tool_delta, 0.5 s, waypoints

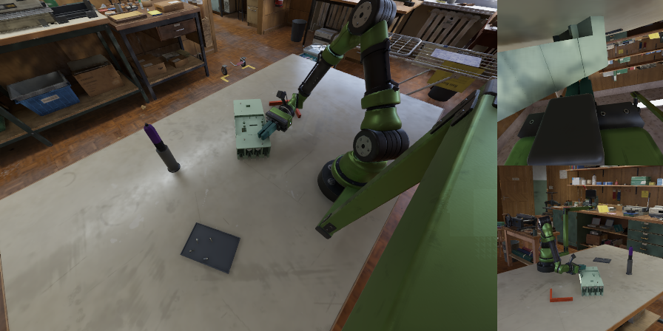R 53 449 464, -69 21 -69, 70 -3 -71, 6. Camera 536, 0 81 58, 100 0 0

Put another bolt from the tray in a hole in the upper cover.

R501500500500501500515
